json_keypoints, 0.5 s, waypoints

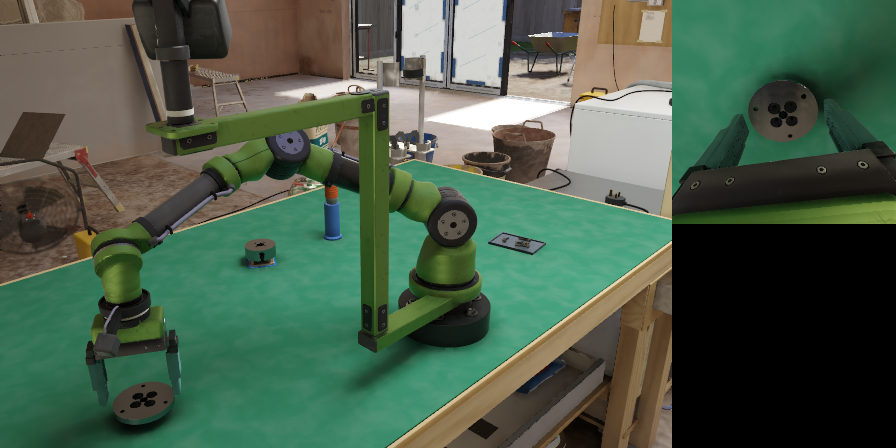R 151 530 49, 0 0 -100, 50 87 0, 94. Camera -605 806 596, 69 -62 -37, -68 -74 -3
{"arm": {"points": [150.9, 530.1, 168.8, 122.5, 481.0, 48.8, 179.2, 579.5, 48.8]}}

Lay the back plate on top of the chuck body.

{"arm": {"points": [151.7, 527.8, 169.2, 123.3, 478.5, 49.2, 179.8, 577.1, 49.2]}}
